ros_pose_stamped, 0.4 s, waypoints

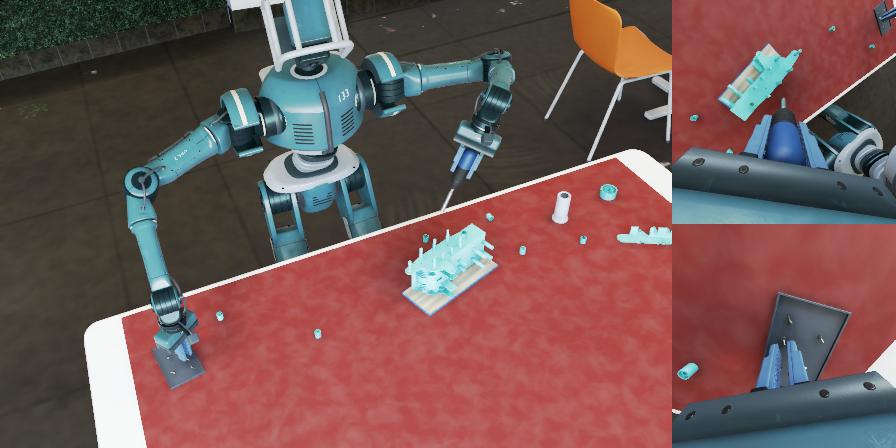R 420 -536 27, 0 0 -100, 62 -79 0, 11. L 383 286 327, 2 -42 -91, -65 -69 31, 35. Base. Camera 1618 -460 1454, -71 22 -67, 36 93 -7
right_pose: {position: {x: 0.4199, y: -0.5358, z: 0.0270}, orientation: {x: -0.945, y: -0.326, z: 0.000, w: 0.002}}
right_gripper: {position: 0.0111}
left_pose: {position: {x: 0.3826, y: 0.2860, z: 0.3267}, orientation: {x: 0.916, y: -0.339, z: 0.085, w: 0.199}}
left_gripper: {position: 0.0347}
base: {forward: 0.0000, left: 0.0000, turn_left: 0.000}

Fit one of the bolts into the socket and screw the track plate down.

right_pose: {position: {x: 0.4186, y: -0.5369, z: 0.0200}, orientation: {x: -0.955, y: -0.297, z: 0.002, w: -0.002}}
left_pose: {position: {x: 0.3821, y: 0.2860, z: 0.3283}, orientation: {x: 0.916, y: -0.340, z: 0.085, w: 0.196}}
left_gripper: {position: 0.0000}
base: {forward: 0.0000, left: 0.0003, turn_left: -0.001}
